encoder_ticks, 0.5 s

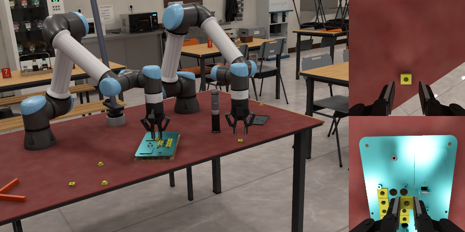R joints 30 24 102 126 90 68, 503 -9 842, 0 -1 -100, -61 -79 0, 19. L joints -5 24 106 130 90 136, 644 339 819, 0 1 -100, 63 78 1, 36. Camera 1956 -728 1427, -83 47 -30, 50 86 -6
2391,2321,3206,3476,3074,2820,19,1990,2324,3250,3524,3073,3596,36

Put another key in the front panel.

2392,2340,3208,3500,3068,2810,13,1990,2323,3251,3526,3073,3597,36
